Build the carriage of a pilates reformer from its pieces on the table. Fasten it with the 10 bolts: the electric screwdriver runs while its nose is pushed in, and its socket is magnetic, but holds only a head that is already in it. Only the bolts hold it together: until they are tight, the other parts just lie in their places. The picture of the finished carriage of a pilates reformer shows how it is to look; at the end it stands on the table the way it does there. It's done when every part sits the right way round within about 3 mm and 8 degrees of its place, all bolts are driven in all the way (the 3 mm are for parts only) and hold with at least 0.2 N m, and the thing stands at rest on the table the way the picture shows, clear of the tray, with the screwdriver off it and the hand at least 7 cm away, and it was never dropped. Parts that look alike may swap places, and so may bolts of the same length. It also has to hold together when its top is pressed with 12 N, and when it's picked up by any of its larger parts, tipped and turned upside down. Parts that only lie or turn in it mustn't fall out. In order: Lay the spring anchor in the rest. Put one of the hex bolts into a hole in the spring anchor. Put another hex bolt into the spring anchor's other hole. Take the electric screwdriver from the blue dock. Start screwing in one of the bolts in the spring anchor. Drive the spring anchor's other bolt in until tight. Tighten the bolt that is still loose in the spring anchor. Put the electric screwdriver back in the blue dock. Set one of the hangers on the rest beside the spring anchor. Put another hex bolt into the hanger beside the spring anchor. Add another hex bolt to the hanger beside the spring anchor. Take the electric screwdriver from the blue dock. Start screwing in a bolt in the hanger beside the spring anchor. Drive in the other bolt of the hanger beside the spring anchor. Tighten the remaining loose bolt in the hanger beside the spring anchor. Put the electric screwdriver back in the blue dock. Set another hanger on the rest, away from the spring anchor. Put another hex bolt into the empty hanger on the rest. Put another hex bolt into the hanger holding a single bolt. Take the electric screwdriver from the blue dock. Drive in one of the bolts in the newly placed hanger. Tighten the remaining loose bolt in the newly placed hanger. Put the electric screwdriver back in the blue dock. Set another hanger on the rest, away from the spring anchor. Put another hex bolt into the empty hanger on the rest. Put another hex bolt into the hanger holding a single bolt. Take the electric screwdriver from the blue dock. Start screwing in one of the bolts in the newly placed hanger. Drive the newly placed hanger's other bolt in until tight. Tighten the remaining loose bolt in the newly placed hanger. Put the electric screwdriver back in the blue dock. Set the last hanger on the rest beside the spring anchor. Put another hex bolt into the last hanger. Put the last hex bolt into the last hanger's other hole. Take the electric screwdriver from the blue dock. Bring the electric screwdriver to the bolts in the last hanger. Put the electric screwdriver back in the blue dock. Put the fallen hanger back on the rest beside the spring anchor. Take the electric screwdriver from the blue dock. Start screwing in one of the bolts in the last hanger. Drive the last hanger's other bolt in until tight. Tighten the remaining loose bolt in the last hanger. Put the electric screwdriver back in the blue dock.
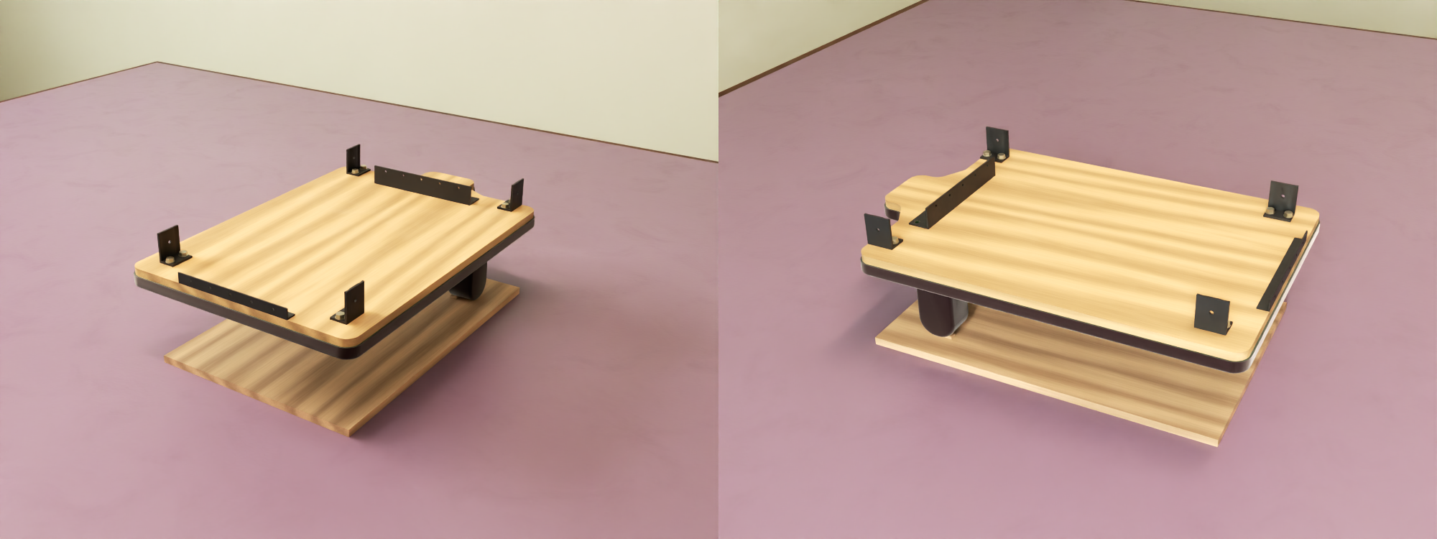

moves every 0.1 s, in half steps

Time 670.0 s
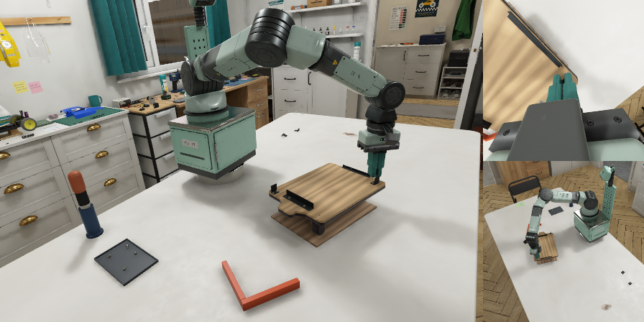C525 R587605441500600500600500507006e515509436

hold
hold
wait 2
R500502500
Re512478517
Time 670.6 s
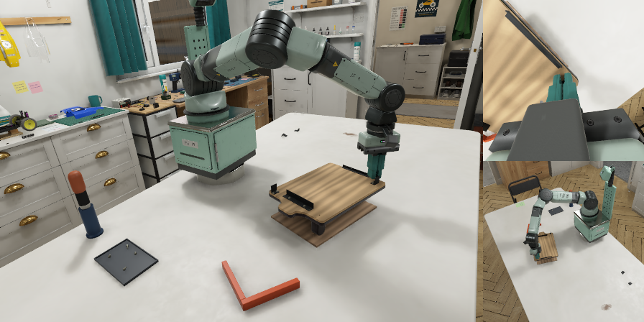C525 R587607441500600500600500507006e515509436

hold
R502498500498500498500
R500502500
R500502500
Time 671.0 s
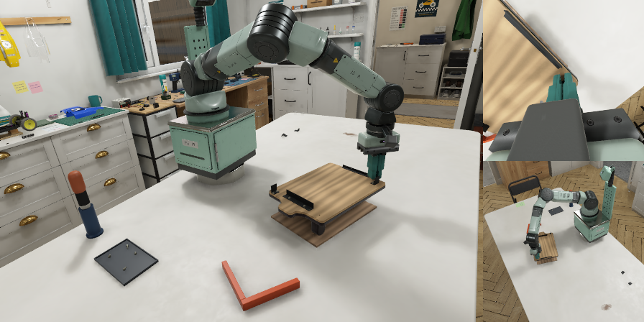C525 R587607441501600500600499507006e517506438

R500504500
R500504500
R500504500
hold
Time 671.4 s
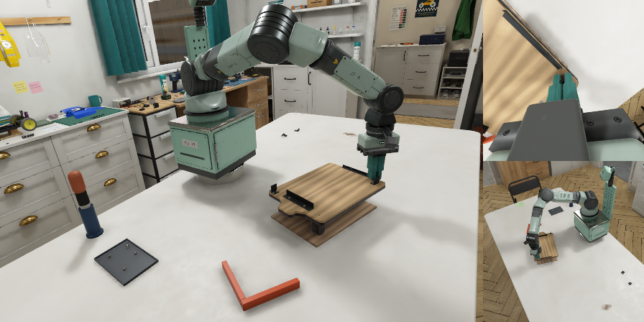C525 R587608441501600500600499507006e517507438

hold
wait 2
Re510482517
hold
hold
